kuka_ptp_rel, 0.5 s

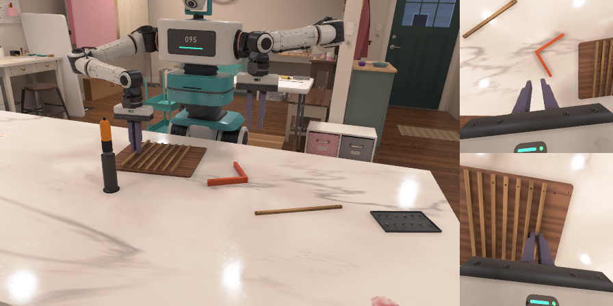R joints 73 32 -90 105 -106 85 65, 414 -106 27, 0 0 -100, 15 -99 0, 9. L joints 124 69 -123 117 -80 84 53, 391 330 169, 0 0 -100, 15 -99 0, 25. Torso joints 330. Base. Camera 1454 561 495, -89 -26 -37, -30 95 4

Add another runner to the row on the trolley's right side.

R: PTP_REL {A1 -0.62, A2 -0.37, A3 -0.38, A4 -0.79, A5 -0.66, A6 -0.64, A7 -0.25}
R: GRIP(0.0)
